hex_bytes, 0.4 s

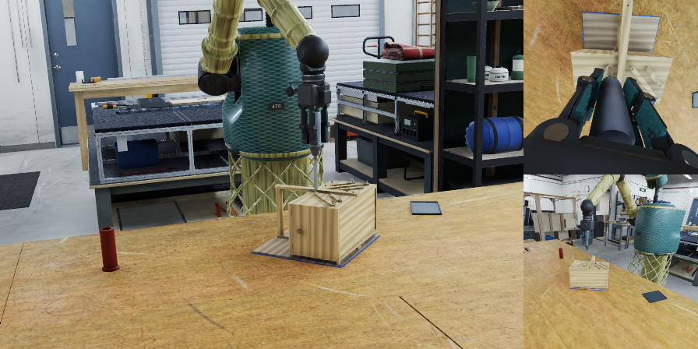R 133 300 1739, 0 100 0, 70 0 71, 32. Base. Camera 626, -1 22 97, 100 5 0

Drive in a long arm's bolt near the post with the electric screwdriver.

7FA7E4802800800800CBC800800800
